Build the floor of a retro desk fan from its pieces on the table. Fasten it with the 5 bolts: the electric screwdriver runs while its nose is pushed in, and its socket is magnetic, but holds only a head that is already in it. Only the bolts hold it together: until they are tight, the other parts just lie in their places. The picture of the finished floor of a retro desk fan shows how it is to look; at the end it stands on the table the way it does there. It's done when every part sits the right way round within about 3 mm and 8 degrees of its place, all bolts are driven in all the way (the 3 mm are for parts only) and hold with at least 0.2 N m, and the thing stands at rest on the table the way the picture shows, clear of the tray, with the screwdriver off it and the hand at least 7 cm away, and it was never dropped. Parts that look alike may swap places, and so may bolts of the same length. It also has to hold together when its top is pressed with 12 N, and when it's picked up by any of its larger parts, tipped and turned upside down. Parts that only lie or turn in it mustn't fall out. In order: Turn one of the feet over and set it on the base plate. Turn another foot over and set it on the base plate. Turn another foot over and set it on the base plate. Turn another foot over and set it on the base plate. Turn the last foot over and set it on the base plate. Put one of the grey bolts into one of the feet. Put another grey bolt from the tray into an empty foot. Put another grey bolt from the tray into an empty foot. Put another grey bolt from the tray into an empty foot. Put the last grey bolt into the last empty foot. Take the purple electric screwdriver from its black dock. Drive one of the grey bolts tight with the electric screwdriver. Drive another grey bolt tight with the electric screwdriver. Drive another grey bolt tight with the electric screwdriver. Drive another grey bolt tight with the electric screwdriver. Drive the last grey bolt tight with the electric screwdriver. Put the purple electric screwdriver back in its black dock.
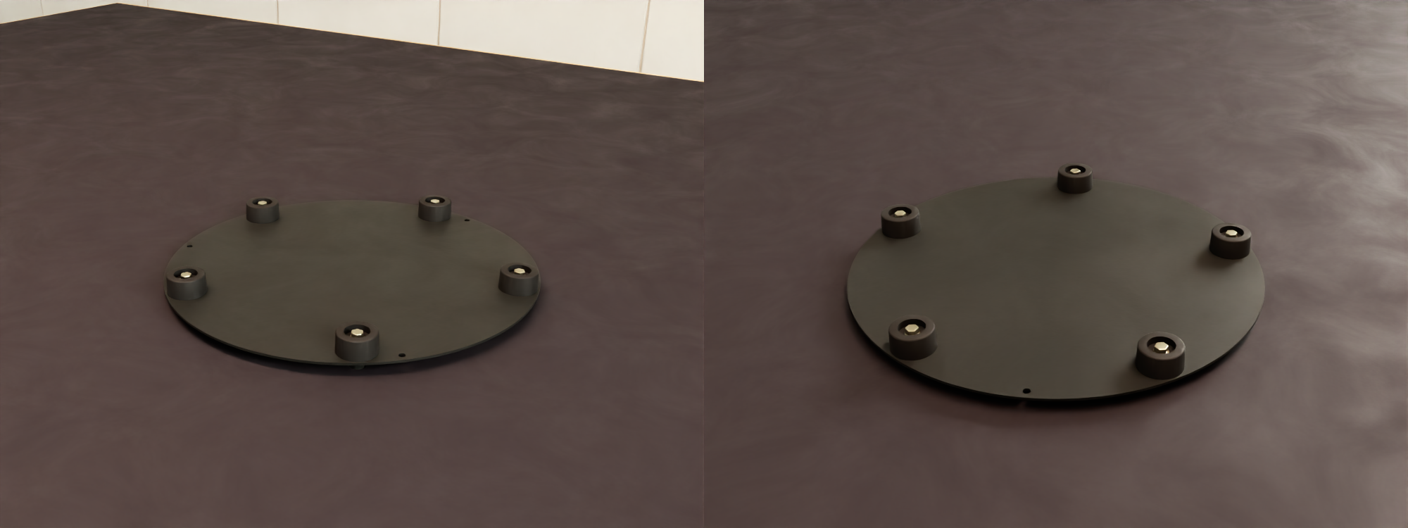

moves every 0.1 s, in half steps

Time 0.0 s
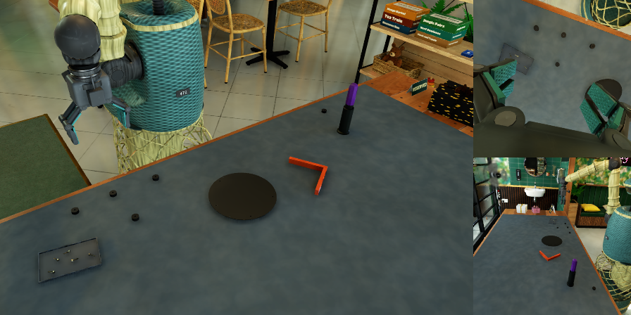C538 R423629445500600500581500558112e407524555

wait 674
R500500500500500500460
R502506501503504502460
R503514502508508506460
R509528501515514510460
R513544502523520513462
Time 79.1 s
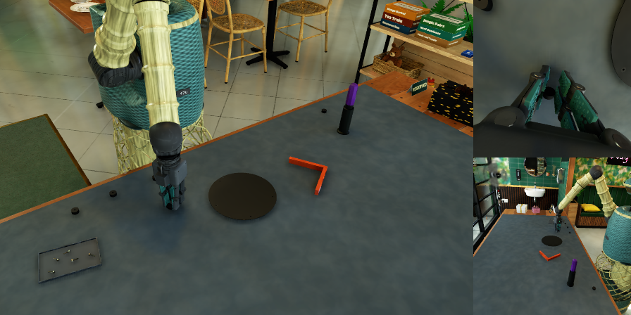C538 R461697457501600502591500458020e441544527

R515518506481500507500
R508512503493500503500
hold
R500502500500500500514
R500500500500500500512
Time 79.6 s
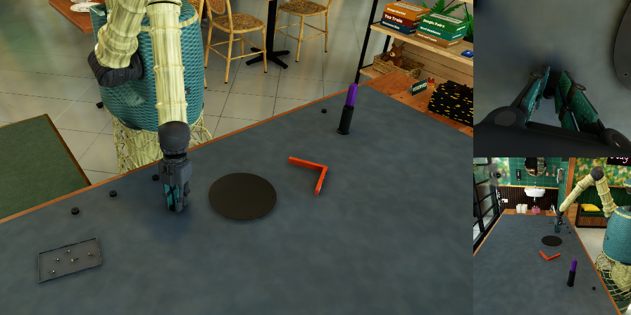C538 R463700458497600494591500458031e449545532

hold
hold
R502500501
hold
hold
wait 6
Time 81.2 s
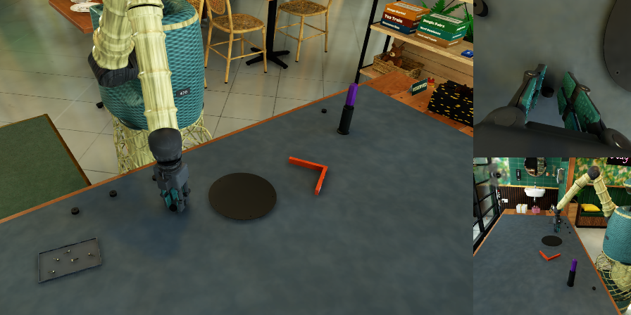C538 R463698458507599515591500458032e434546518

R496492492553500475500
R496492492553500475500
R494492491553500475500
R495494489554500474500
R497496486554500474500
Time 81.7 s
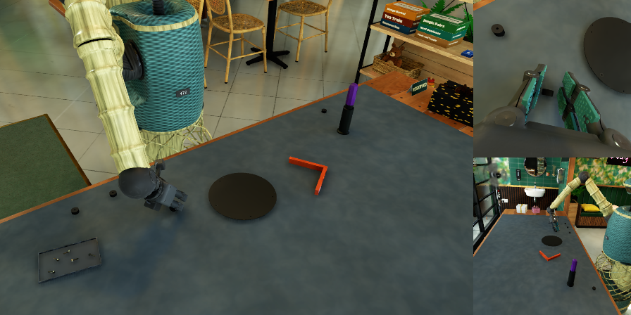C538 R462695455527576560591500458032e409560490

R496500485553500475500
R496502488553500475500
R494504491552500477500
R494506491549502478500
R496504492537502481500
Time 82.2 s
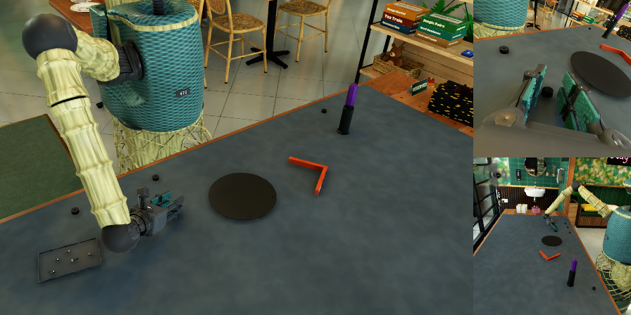C538 R460696451539533586591500458032e396586469

R496502495525500488500
hold
hold
hold
hold
hold
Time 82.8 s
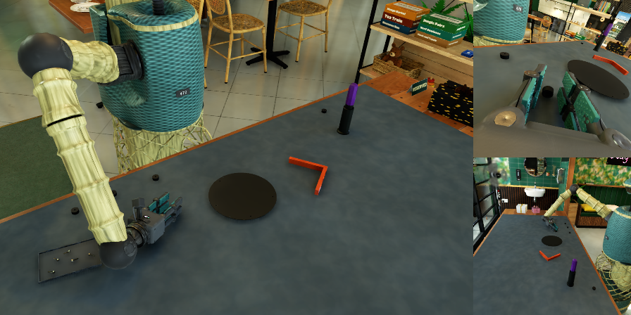C538 R460696451541521589591500458032e393593466

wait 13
R501500503
R499502502
R499502502
hold
R502500501500500500481
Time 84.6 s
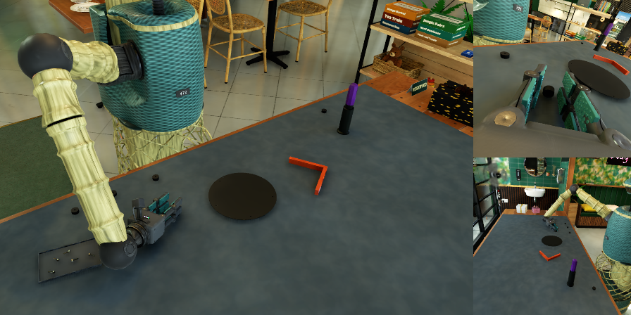C538 R460697451541521589591500458032e393593466

hold
hold
hold
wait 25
R499496502
R502490501
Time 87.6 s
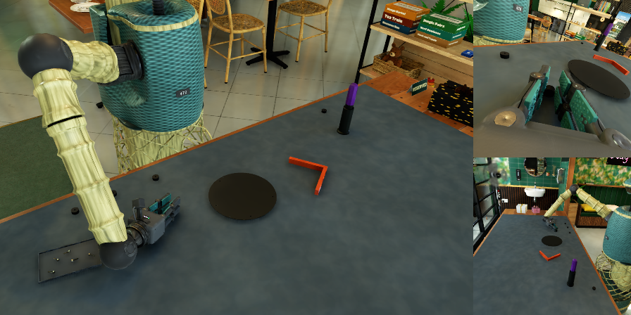C538 R460696451541521589591500458020e393593466

R508484503492500504500
R517478507483500508500
R531474511469500513500
R543476515458500520500
R551480518450500524500
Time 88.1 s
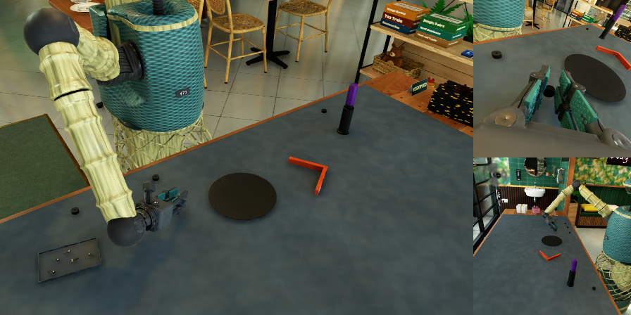C538 R466691453538543582591500458020e399578475

R554484520443500527500
R554490520440500527500
R555494518439498526500
R555502515440500527500
R552506516442500528500e592442611
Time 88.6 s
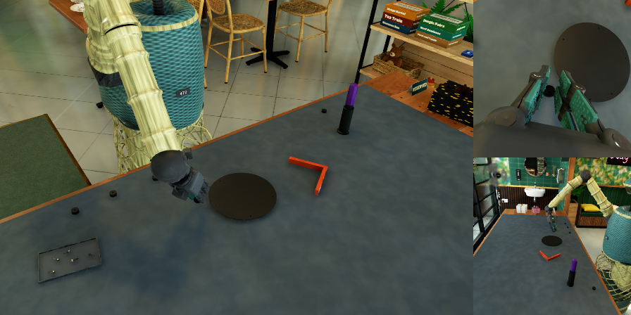C538 R481689458521587546591500458020e425553503

R549512516443500527500e569458595
R546516517445500523500e570470589
R542518516452500521500e576482583
R536518515462500517500e579494575
R525518510473500511500
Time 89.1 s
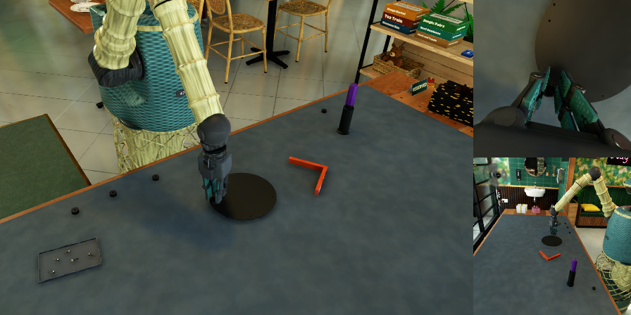C538 R493694462500600501591500458020e446546526

R512514503487500505500
R504510501496500502500
R500504500
hold
hold
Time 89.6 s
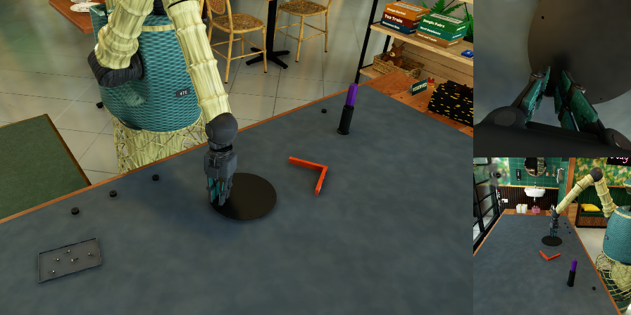C538 R494696462497600495591500459020e451547531

hold
hold
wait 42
R500504500
R499508502
R500510500
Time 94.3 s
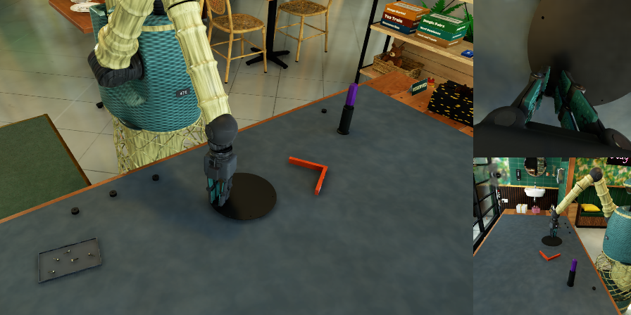C538 R494697462497600495591500459020e452548530

R500508500
hold
R500502500500500500514
R500502500500500500513
hold
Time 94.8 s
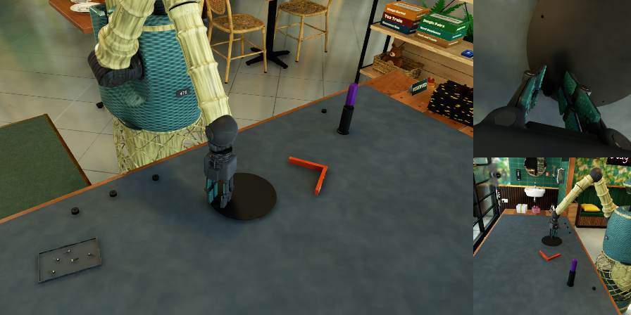C538 R494698462497600494591500459033e452548530

hold
hold
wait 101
R500494500
R497486501503500499500
R488476507508498496500
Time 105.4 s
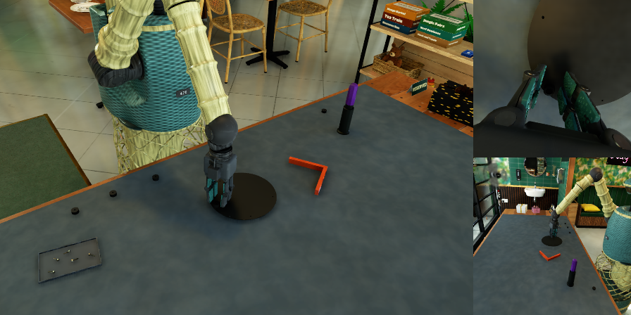C538 R494696462497600495591500459033e451548530

R474470514517496492500
R455468523529494489500e405478455
R439468529540492484500e393484447
R429472537550490480500e397494442
R423478542555490479503e402508434
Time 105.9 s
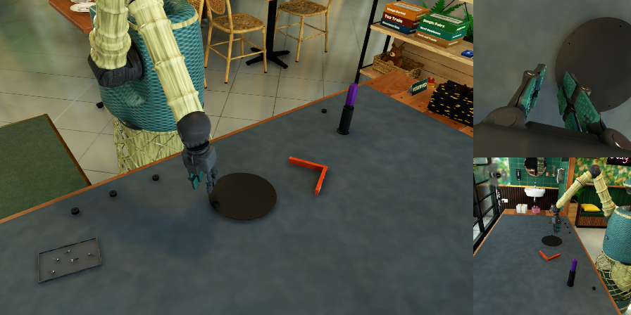C538 R481688469509596525594500465033e427543519

R421486541560488480500
R418492536561488481496
R414502534562488484500
R415508536562488484500
R418514539561488486500
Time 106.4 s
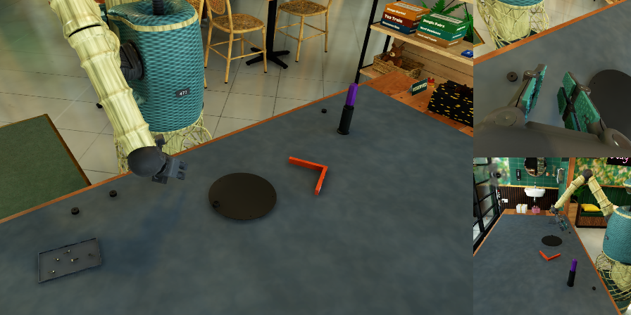C538 R459687479519566573597500475033e397555494

R419522537559488487500
R434526530550488490500
R453526523541490494500
R472520517527494496500
R484514509513498499500
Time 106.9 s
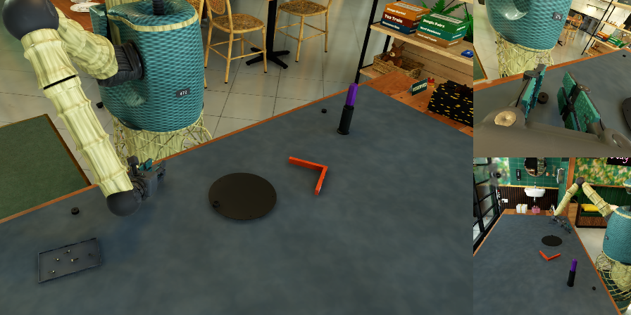C538 R443693487516530594599500483033e385574477

R492506504
R498502503502498501500
hold
R500500500500500500500
hold
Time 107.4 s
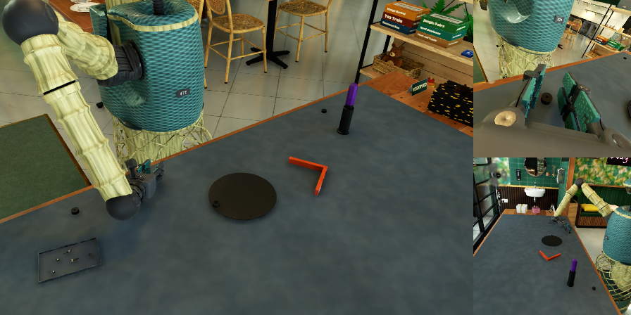C538 R442694487516527595599500484033e385576476

hold
hold
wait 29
R502502501
R502506501
R502510501
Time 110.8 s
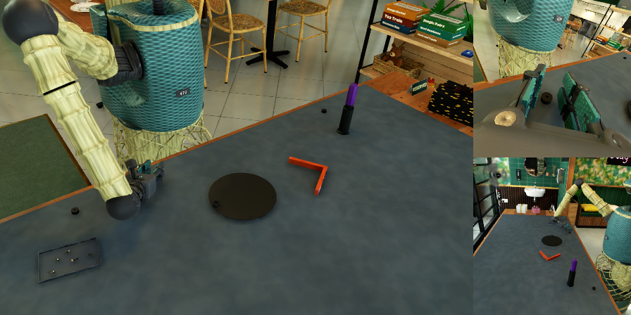C538 R442694487516528595599500483033e386576476

R500514500
R500514500
R502512501
hold
hold
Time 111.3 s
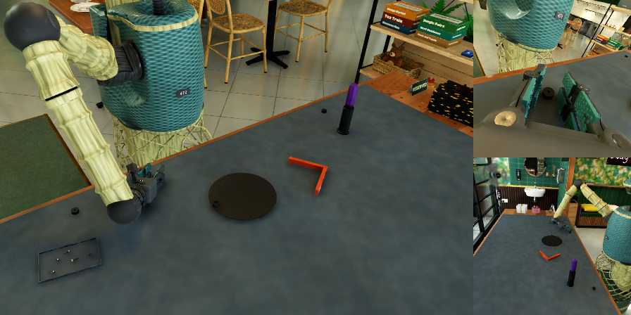C538 R442698487516527595599500483033e387578474

R499500502500500500481
hold
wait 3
R502498501500500500493
hold
R500500500
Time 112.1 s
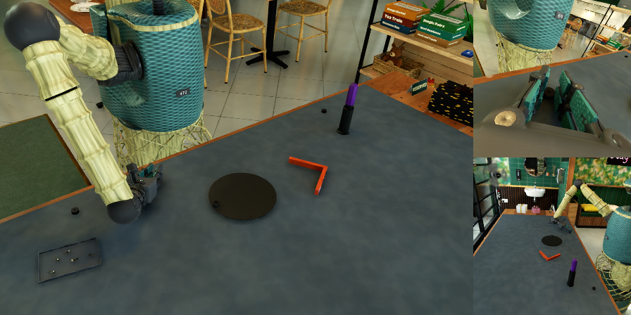C538 R442698487516527595599500483020e386578474

R500500500
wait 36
R502498501
R502494501497500501500
R506486502489500502500
R516478501476500503500
R528474502464500507500
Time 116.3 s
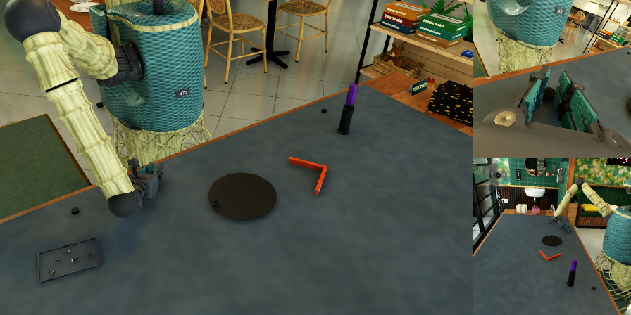C538 R444695487516536592599500483020e387573478

R537478503453500509500
R541486504446500509500
R542492502441500508500
R542498502441500508500
R542502502443500510500
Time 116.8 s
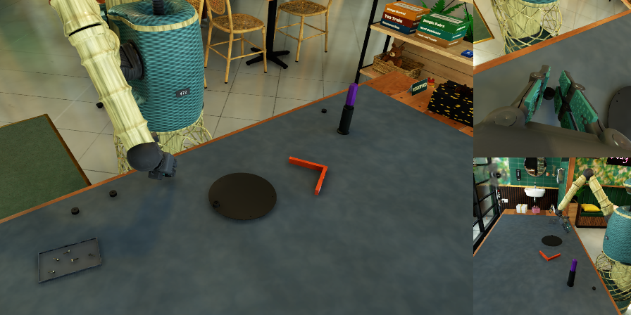C538 R454692488511577563599500484020e400549501

R540504501443500510500
R539506500443500510500
R539510500443500510500
R539518500444500508500
R537522499448500508500
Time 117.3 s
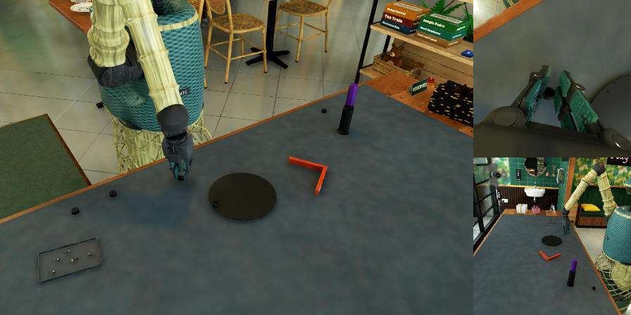C538 R464694487503598520599500484020e426536531

R527524499459500506500
R519520501473500504500
R507514500487500501500
R503508499
hold
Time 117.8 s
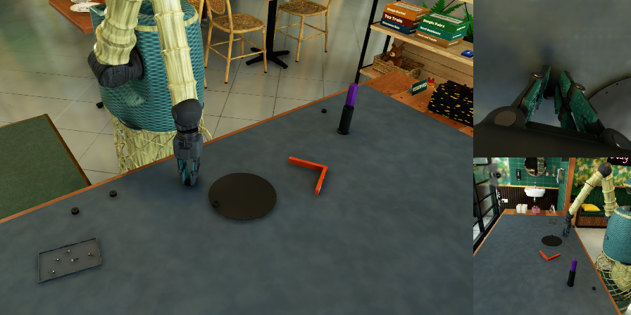C538 R470699487499600493599500483020e443537544

R500502500500500500514
R500502500500500500512
hold
hold
hold
